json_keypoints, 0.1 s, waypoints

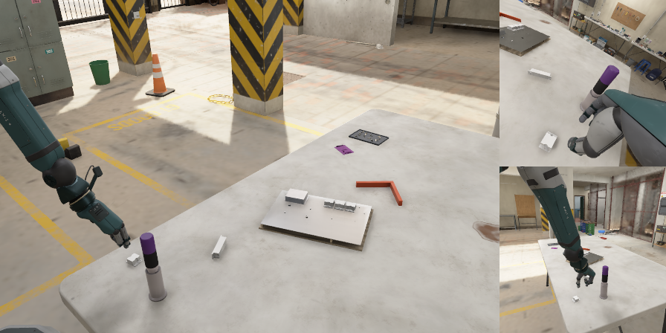R 252 -528 118, 28 12 -95, -12 -98 -16, 20, tips 15 23 124, 15 71 125, 7 44 74. Base. Camera -330 -1310 815, 75 46 -48, 51 -86 -4
{"arm": {"points": [218.6, -542.3, 231.9, 254.5, -508.0, 120.9, 249.6, -547.1, 114.4], "thumb": [14.7, 22.6, 124.1], "index": [15.2, 71.3, 125.3], "middle": [6.5, 43.7, 74.2]}, "base": [0.0, 0.0, 0.000]}

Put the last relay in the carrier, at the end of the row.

{"arm": {"points": [219.4, -544.6, 228.9, 254.7, -510.1, 117.8, 250.2, -548.7, 111.4], "thumb": [14.9, 23.3, 124.1], "index": [15.1, 71.3, 125.3], "middle": [6.5, 43.2, 73.6]}}
